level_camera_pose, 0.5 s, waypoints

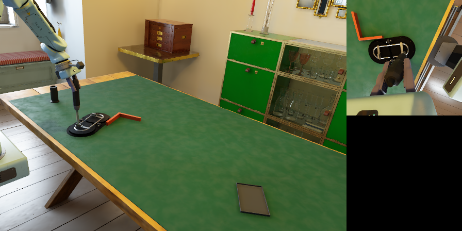R -397 423 1125, 39 92 -9, -22 0 -98, 28. Base. Camera 640, 3 42 91, 100 -8 0
R401606531539592491478500402028 B500500500

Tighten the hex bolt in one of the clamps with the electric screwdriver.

R403606533539592491478500402000
